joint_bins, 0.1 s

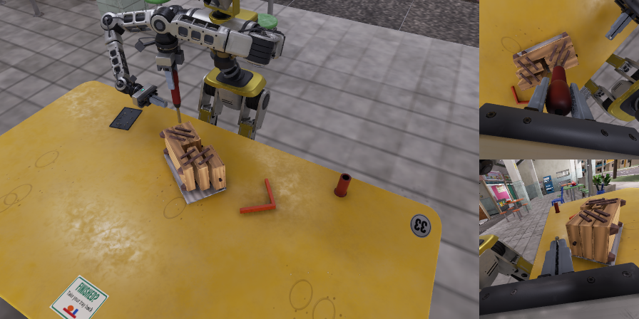R joints 69 73 -110 112 1 48 -131, 315 -135 159, 0 99 -11, 100 0 0, 2. L joints 114 17 -85 86 -67 102 2, 416 25 377, 1 -1 -100, -94 -34 0, 34. Torso joints 402. Base. Camera 1148 668 1008, -60 -32 -73, -47 88 0

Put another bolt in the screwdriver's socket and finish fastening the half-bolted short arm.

128 128 128 128 128 128 128 0 134 119 127 127 134 125 136 1 127 128 128 128
